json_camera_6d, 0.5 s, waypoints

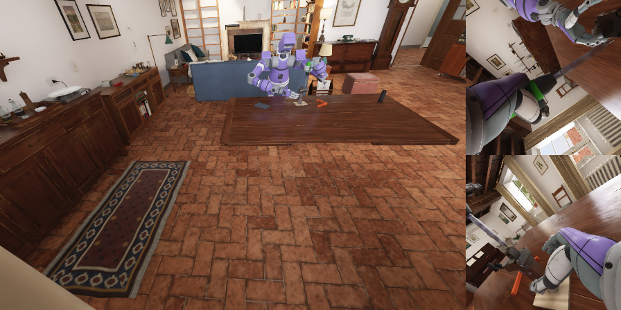R 643 -622 1972, 97 9 23, 14 58 -80, 74, tips 15 2 124, 21 91 125, 4 91 125, -12 92 122. L 699 -769 1777, -8 69 -72, 98 -6 -17, 0, tips 14 -39 123, 18 -47 124, 7 -40 76, -10 -39 73. Base. Camera 1571, -5 -80 -59
{"right": {"position": [0.643, -0.622, 1.972], "rotation": [0.206, -0.809, -0.551, 0.136, 0.581, -0.802], "gripper": 0.074, "thumb": [0.015, 0.002, 0.124], "index": [0.021, 0.091, 0.125], "middle": [0.004, 0.091, 0.125], "ring": [-0.012, 0.092, 0.122]}, "left": {"position": [0.699, -0.769, 1.777], "rotation": [0.161, 0.725, 0.670, 0.984, -0.062, -0.168], "gripper": 0.000, "thumb": [0.014, -0.039, 0.123], "index": [0.018, -0.047, 0.124], "middle": [0.007, -0.040, 0.076], "ring": [-0.010, -0.039, 0.073]}, "base": [0.000, 0.000, 0.000]}

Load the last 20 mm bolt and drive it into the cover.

{"right": {"position": [0.686, -0.616, 1.983], "rotation": [0.205, -0.809, -0.552, 0.133, 0.581, -0.803], "gripper": 0.043, "thumb": [0.016, 0.017, 0.124], "index": [0.021, 0.081, 0.126], "middle": [0.004, 0.083, 0.125], "ring": [-0.012, 0.086, 0.122]}, "left": {"position": [0.699, -0.770, 1.777], "rotation": [0.159, 0.721, 0.674, 0.984, -0.060, -0.168], "gripper": 0.000, "thumb": [0.023, -0.065, 0.112], "index": [0.023, -0.022, 0.110], "middle": [0.007, -0.041, 0.071], "ring": [-0.010, -0.041, 0.066]}, "base": [0.000, 0.000, 0.000]}
